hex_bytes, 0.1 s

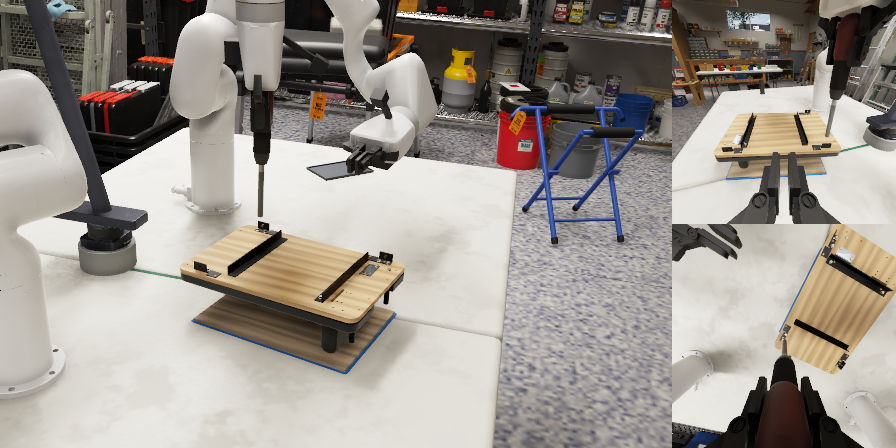R -105 305 1120, 2 100 1, 0 1 -100, 33. L 64 408 1206, -49 18 -85, -87 0 50, 8. Camera 610, 2 40 91, 100 -5 0

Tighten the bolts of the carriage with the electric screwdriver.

82080F800800800800FFF800800800800800800E61
